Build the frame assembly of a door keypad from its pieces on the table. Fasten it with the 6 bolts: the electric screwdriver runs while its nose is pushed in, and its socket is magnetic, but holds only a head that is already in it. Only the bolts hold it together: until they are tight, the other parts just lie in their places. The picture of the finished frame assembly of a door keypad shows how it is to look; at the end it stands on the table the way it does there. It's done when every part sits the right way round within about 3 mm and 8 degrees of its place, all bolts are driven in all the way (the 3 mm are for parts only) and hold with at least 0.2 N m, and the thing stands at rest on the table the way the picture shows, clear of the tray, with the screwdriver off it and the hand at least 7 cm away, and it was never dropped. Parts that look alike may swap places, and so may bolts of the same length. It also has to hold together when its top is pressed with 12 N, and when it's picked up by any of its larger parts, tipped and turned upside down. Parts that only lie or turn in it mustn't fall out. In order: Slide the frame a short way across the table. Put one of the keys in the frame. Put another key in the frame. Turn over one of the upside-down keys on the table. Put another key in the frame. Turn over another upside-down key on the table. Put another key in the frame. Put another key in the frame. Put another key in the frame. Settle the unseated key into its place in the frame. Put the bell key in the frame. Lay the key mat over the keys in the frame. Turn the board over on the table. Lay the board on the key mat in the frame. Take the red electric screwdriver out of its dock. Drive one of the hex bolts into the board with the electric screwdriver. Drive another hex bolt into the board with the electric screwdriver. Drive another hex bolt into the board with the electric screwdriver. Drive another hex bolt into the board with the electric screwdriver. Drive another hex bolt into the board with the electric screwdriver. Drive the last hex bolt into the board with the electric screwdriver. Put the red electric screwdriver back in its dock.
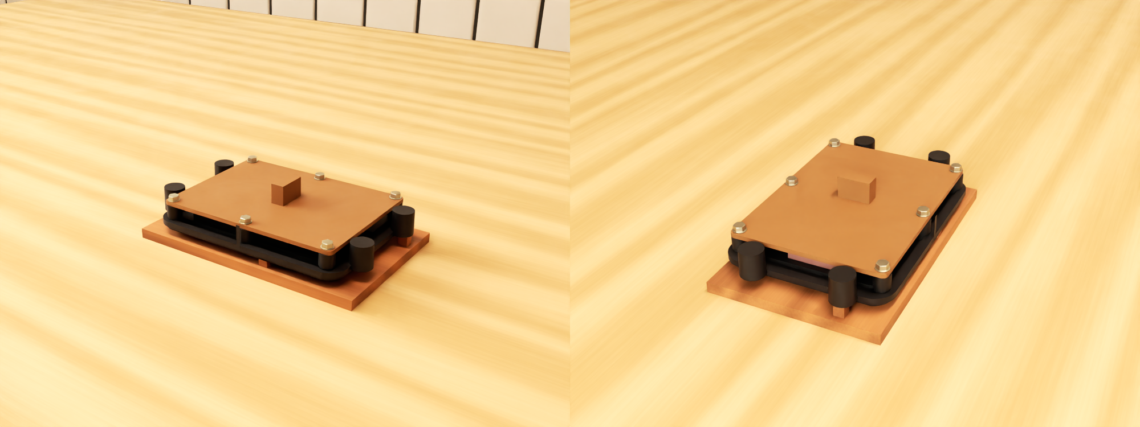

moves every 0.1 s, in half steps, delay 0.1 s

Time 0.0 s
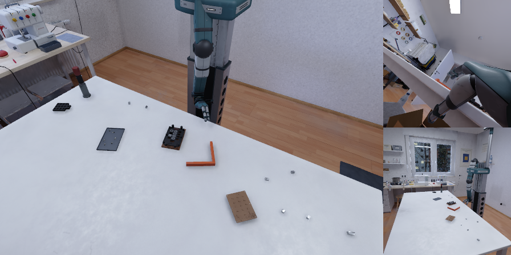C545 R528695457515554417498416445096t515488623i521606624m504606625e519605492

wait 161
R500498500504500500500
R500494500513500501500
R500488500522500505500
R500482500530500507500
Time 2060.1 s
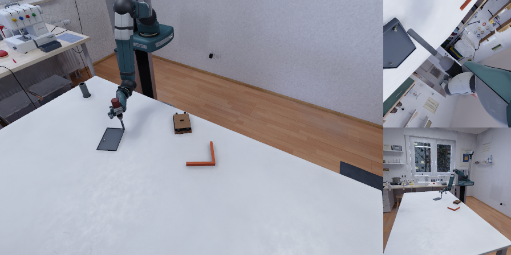C545 R406656427430501428571493430000t535565602i520540564m506540564e427571519

hold
hold
Rm500505496
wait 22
R498500501
R490502497506502494500
R480506492512504485500
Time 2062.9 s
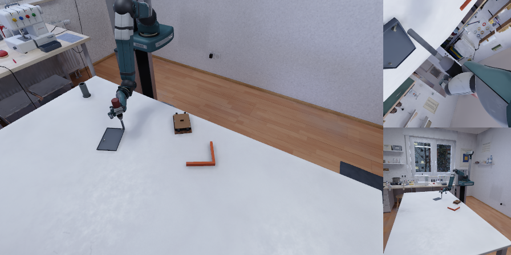C545 R407656427430501428572493430000t535565602i520540564m505540564e427572519

R471510489516506480500
R465514485517506475500
R463518485518508473500
R464520487520510472500
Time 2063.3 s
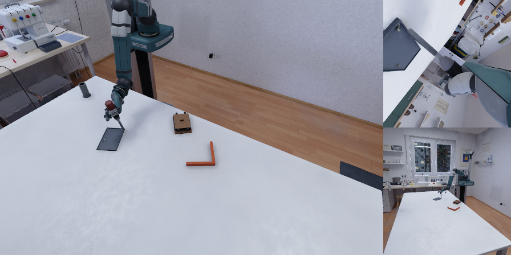C545 R400659425429517432568491427000t535565602i520540564m505540564e424569520

R464522489522510471500
R465522491520510472500m500505497
R466524495518512473500
R467526497518512473500
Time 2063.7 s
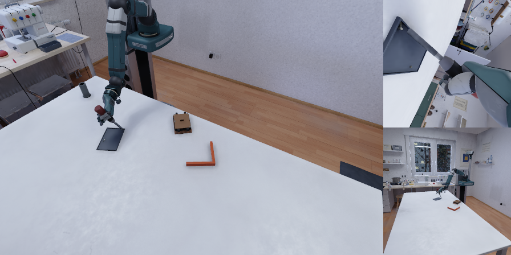C545 R392665422430541442560489420000t535565602i520540564m505540564e420569521

R468526500518514473500
R472526504518514473500m500505496
R474528505518514473500
R474528505519516474500
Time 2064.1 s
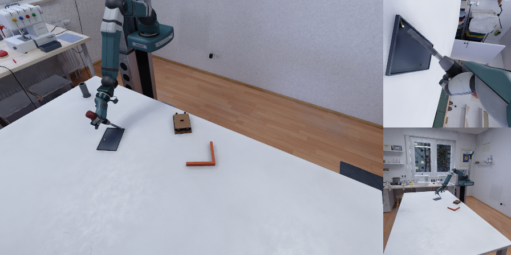C545 R385672423434561456549489413000t535565602i520540565m505540564e417570522

R475528509517516475500
R480528509515516476500
R484524510514514478500
R488518508511512483500
